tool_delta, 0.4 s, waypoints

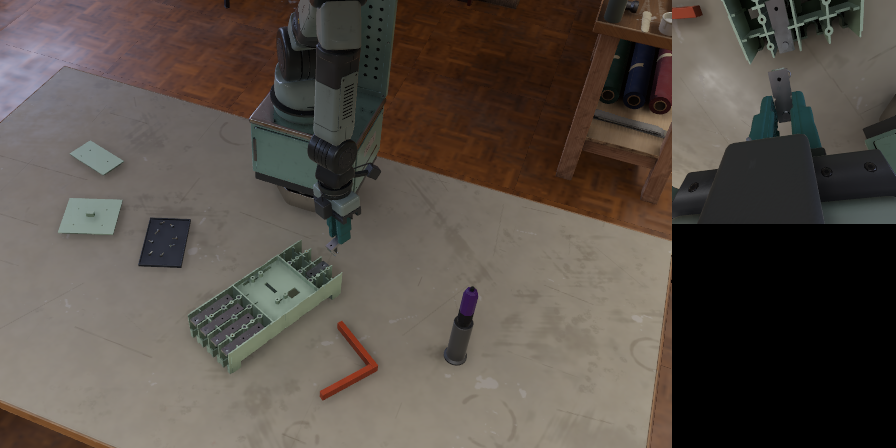R 57 1208 1149, 11 99 -3, -63 9 77, 18. Camera 1347, 3 72 70, 100 -4 0

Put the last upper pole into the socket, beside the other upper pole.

R548534505490535490482
